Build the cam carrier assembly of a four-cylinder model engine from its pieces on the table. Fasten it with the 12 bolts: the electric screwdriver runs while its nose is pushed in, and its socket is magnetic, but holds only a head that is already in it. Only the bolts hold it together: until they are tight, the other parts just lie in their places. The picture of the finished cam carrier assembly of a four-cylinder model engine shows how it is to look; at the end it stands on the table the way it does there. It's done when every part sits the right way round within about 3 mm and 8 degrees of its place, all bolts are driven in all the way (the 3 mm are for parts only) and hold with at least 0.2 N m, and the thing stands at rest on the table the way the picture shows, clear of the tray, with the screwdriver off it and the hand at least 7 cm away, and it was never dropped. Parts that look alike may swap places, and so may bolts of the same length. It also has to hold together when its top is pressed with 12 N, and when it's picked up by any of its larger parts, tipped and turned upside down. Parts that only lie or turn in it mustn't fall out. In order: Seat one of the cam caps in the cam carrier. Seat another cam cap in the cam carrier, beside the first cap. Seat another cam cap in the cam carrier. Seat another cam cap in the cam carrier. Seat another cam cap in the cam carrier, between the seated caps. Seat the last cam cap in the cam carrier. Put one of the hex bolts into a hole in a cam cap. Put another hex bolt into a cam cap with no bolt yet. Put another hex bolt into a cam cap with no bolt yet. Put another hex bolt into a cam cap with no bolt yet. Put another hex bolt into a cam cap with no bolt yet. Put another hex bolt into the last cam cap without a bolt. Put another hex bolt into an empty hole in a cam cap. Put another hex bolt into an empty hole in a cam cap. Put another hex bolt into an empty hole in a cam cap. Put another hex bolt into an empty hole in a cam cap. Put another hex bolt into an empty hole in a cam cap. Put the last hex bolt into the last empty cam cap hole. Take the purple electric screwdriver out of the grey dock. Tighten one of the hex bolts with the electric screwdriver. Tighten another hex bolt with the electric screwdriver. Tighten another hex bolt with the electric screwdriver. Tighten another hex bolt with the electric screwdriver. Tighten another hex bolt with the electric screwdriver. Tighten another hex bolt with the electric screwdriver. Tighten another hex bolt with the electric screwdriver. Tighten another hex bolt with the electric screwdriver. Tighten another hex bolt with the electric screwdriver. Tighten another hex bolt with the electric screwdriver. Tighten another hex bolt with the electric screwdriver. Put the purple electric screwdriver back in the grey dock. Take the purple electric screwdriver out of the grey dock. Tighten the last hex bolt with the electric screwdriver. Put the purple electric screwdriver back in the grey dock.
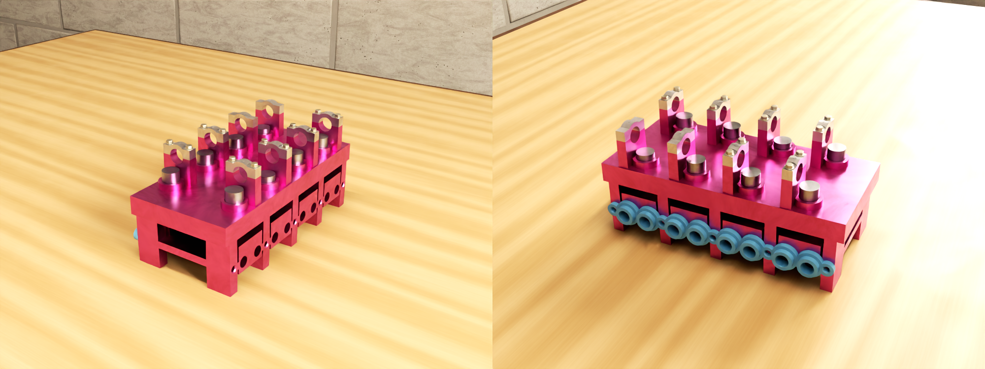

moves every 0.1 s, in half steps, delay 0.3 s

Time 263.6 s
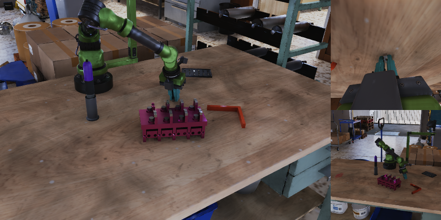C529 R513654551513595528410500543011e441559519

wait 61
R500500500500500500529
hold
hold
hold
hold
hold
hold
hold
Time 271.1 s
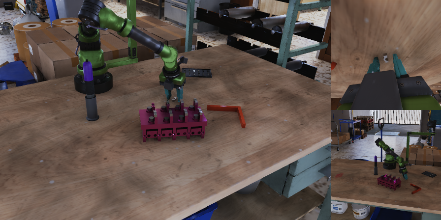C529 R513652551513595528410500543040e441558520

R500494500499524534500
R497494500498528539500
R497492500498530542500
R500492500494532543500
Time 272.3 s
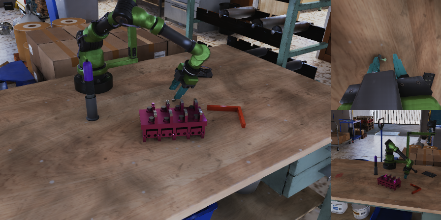C529 R512647551454584527476458588040e470562533

R497496500474536530500
R497498500473536527500e521516512
R497498500475536526500
R498498499477530520500
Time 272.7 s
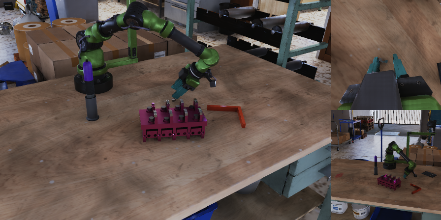C529 R512646550442577528506470595040e477566538

R500500500481524515500
R499502502487518510500
R498504499489514507500
R500506500493508502500
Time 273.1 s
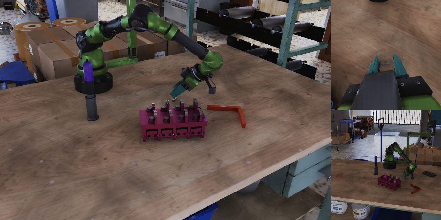C529 R512646551436571529533491594040e480568540

R500506500496504502500
R500504500
hold
hold
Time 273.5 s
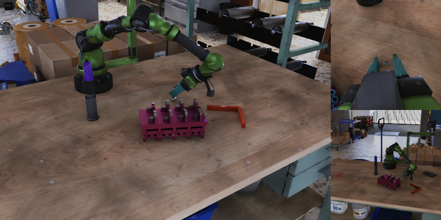C529 R512647551436571530542499591040e481569541

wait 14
R500506500
R497514500500502500500
R497518500
R500516500
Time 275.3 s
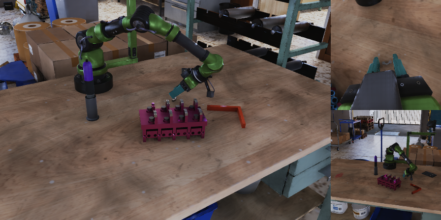C529 R512647551436570530542500591040e481569541

R500512500
R500510500
R500506500
R500504500
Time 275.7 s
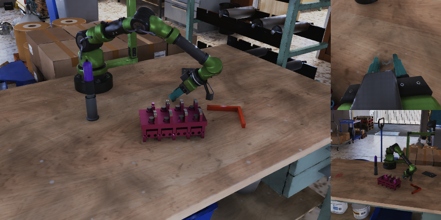C529 R511651551436570531543500590040e482571540

hold
R500502500
hold
hold
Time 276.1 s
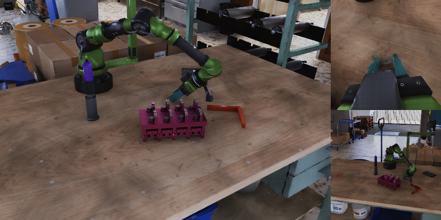C529 R511652551436570531543500590040e482571540

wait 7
R500502500
hold
hold
hold
hold
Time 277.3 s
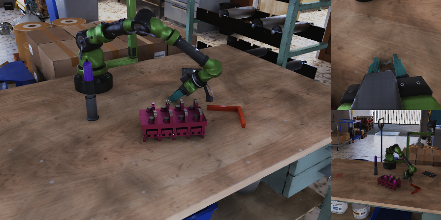C529 R511653551436570531543500590040e482572540

hold
R500500500500500500496
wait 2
R500500500500500500496
R500500500500500500496
R500500500500500500496
R500500500500500500496
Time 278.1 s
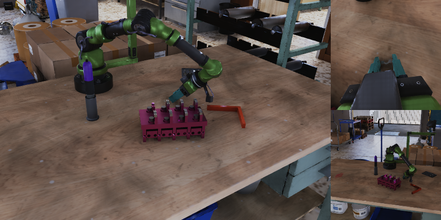C529 R511653551436570531543500590034e482572540

R500500500500500500496
hold
hold
hold
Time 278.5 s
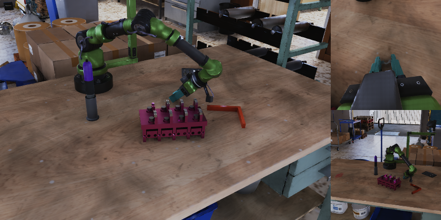C529 R511653551436570531543500590030e482572540

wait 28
R502492501
R502480501
R500464497e490482500
R497452495504498501500
R492440484516494495500
R488430473533492490500
R484432462544492483500
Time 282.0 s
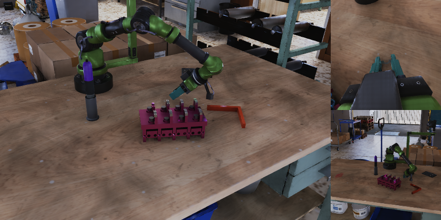C529 R511647550436570531543500590030e480568540

R482440455546494477500
R481450450542496472500e446490455
R479458448539500467500
R479464448534502460500
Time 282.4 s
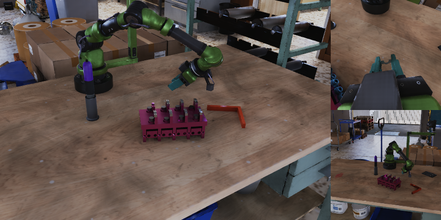C529 R509633544441567545536473589030e472563535

R481468450527506455500
R481474450521508453500
R481478450515508451500
R481482452507510449500e418480479
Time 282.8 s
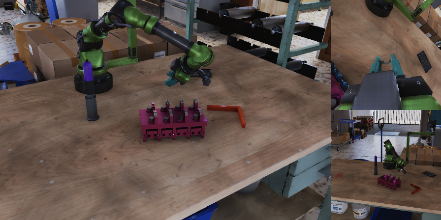C529 R504624533459566563524441577030e458560526

R480484454501512450500
R480486454495512451500
R483488454488512450500
R483490456483512451500
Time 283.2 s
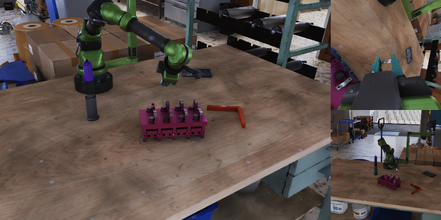C529 R500619522490570571505429570030e441556521

R483494456480512454500
R485498458475512458500
R485500461469514458500e426478526
R484502462467514461500
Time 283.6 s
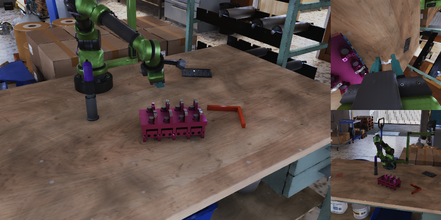C529 R496617512523574564486438577030e424549523

R484504465463514466500
R487508467462514470500e461470543
R488510470463514473500e480468545
R490512474466512481500e488474539
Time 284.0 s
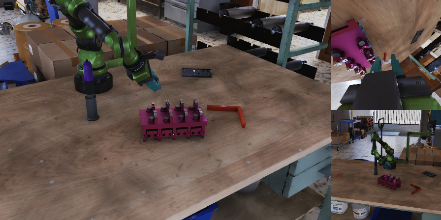C529 R493617504551575543479463590030e410544530

R494512482473510486500e493482528
R496518489482506491500e499490514
R495524491487504495500e502498504
R498528493e506502495
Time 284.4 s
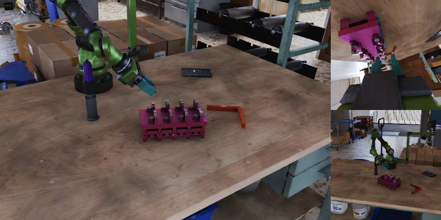C529 R491619498567572517484491598030e406539538

R500530497498502499500e511504489
R500526500
R500520500e509504492
R500512500
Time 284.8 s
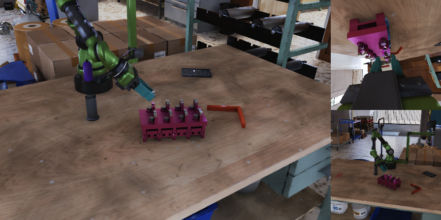C529 R490625496570571510487500599030e408539537

R500504500
hold
hold
hold
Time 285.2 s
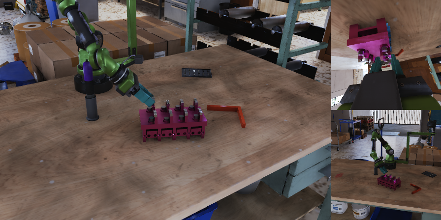C529 R490628496570570509487500599030e409540536

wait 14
R500502500
R500506500499500502500
R500510500500500503500e513498500
R499510502
R500508500
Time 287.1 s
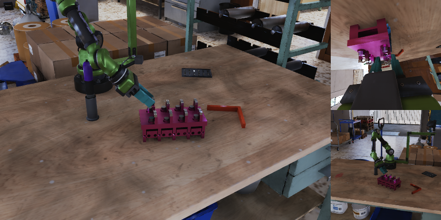C529 R490629496570571509487500599030e409540536

R500508500e507500498
R500508500
hold
R500504500
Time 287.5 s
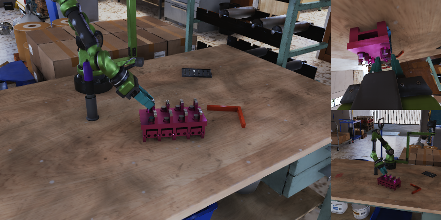C529 R490631496569571510487500599030e411540535

hold
R500502500
hold
hold
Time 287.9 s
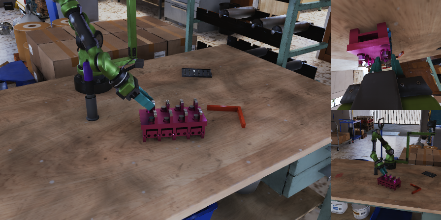C529 R490632496569571510487500599030e411540535

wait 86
R500502500500500500515
R500502500500500500510
hold
hold
hold
hold
R500498500
R500490500
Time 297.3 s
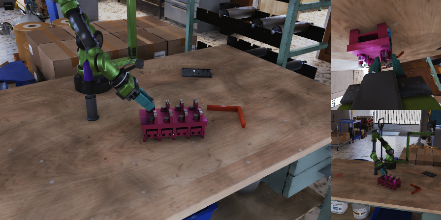C529 R490632496569571510487500599040e411540535

R500478500
R500464500
R500456500
R503458505499498502500e520476533
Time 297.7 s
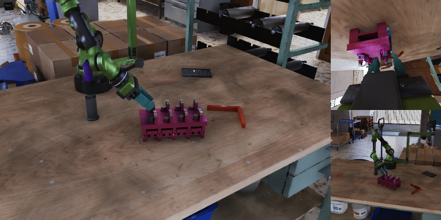C529 R490630496569571509487500599040e411539536

R510466510497496500500
R511476511494490498500
R511486511491484498496
R516492515487478497500
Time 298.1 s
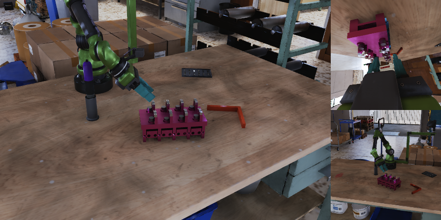C529 R491621497569572509486501599040e414534543

R521492522482470496500
R528492529479462494500
R534492537475456493496
R536494541473454492500
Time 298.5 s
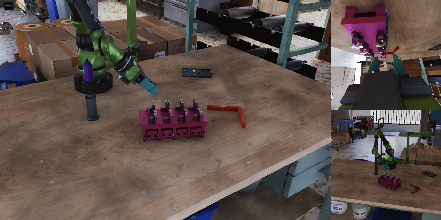C529 R494618501568572514470511595036e415534543

R538496542472454491496
R540498546473454489500
R540500549475454490496
R539502551474454487500
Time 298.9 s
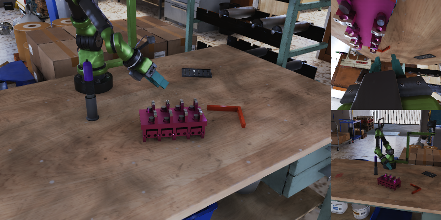C529 R502617509567571523442531575028e416535541

R539504551474454487496
R539504554474454487500
R541504555475452486496
R540506556475452486500
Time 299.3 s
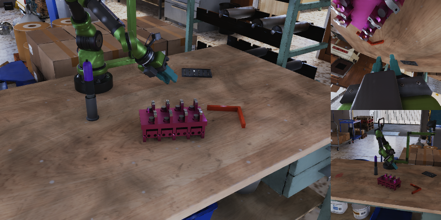C529 R511618520563571532424549543020e418537538

R540508556477454484496
R538508558477454484500
R537508560477454484500e525522474
R536508561478454483500
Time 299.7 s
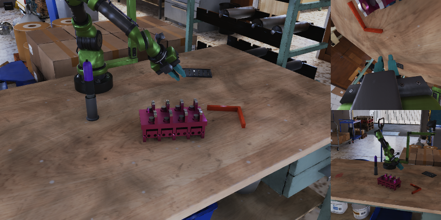C529 R519619533558571540422562504012e422540533

R536508561479454481500
R535508563479454481500
R534510564479454481500
R532512566480452480500
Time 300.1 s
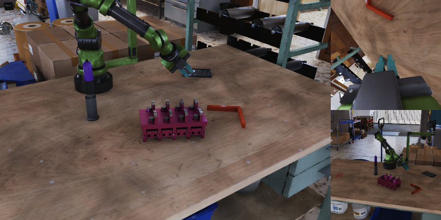C529 R527621546552571548435569467012e429545528

R531512567480452480500
R530512569482454478500
R528514568482454478500
R528514568482454478500
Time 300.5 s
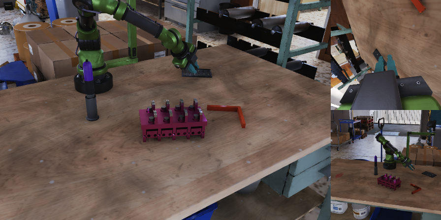C529 R535624562543572555467569435012e439550525

R525512568484454478500
R525514568484454478500
R524516567486454476500
R521516567486452476500
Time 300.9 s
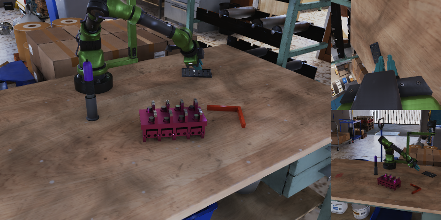C529 R540626576536572559500563423012e450555525

R520516566486452476500
R520516566487454475500
R518518568488454476500
R517518569488454476500
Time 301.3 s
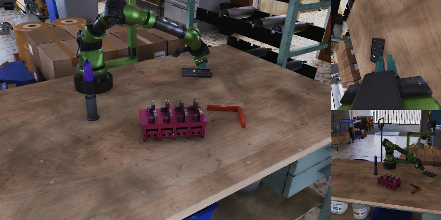C529 R545630590527573562539551423012e462561527

R514520567490452474500
R512522565491452475500
R511522564491454475500
R509522563493454474500
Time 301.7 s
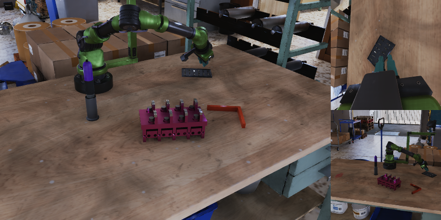C529 R549635607517574565576532443012e473568532

R509522560493452474500
R509524553494456475500
R507524543496460479500
R504522534498468483500
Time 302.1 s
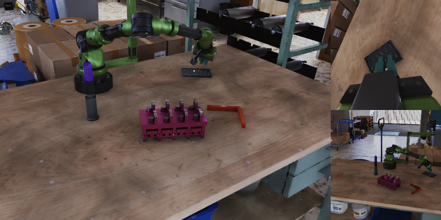C529 R551639619509576565594516469012e483575540

R502518524498476486500e516526515
R501520518499484492500
R502522517498492496500
R501522511
